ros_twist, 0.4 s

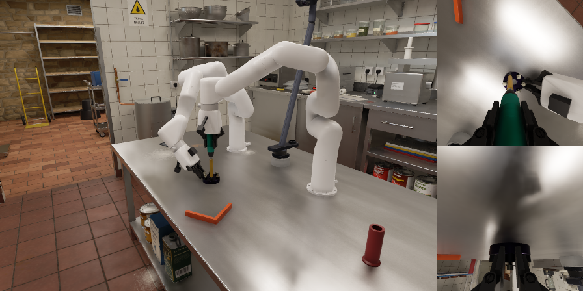R 455 -66 35, -42 54 -73, -79 -61 0, 16. L 433 8 202, 0 0 -100, 60 -80 0, 33. Camera 1022 1076 584, -48 -82 -31, -86 51 -2

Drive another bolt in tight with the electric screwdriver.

right_twist: {linear: {x: 0.000, y: 0.000, z: 0.000}, angular: {x: 0.00, y: 0.00, z: 0.00}}
right_gripper: {position: 0.000}
left_twist: {linear: {x: 0.000, y: 0.004, z: 0.005}, angular: {x: 0.00, y: 0.00, z: 0.00}}
left_gripper: {position: 0.000}
